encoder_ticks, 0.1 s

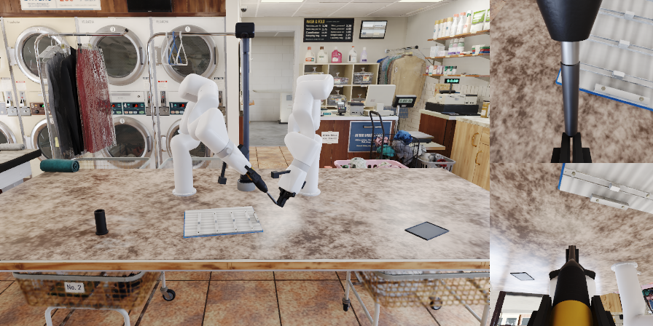R joints 65 26 -52 99 64 85 60, 501 20 240, -30 63 -72, -91 -42 0, 36. L joints 0 -5 23 150 67 24 -102, 440 145 107, 22 -47 -85, -90 -43 0, 2. Camera 1715 -6 627, -96 0 -27, 0 100 0
2783,2349,1454,3170,2775,3020,2733,36,2043,1991,2311,3756,2815,2325,886,2

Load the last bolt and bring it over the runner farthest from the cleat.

2782,2348,1455,3172,2778,3021,2732,1,2044,1991,2311,3756,2820,2323,875,16
